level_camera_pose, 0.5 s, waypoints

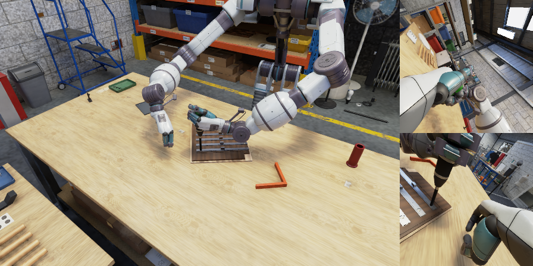R -175 784 960, 0 100 -1, 31 -1 -95, 1, tips 24 43 133, 27 73 135, 9 55 93. L -53 616 1014, -63 -23 74, 75 7 66, 0, tips 85 -117 98, 31 -59 102, 7 -50 90. Base. Camera 844, -2 60 80, 100 3 0
R456696490500600499531499405001t500500500i500500500m500500500 L487654504437477574575507566000t500500500i500500500m500500500 B500500500

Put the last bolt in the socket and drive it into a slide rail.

R456696490500600499531499405000m500500499 L487655504437478574575507566000t498499500i500500497m500498495
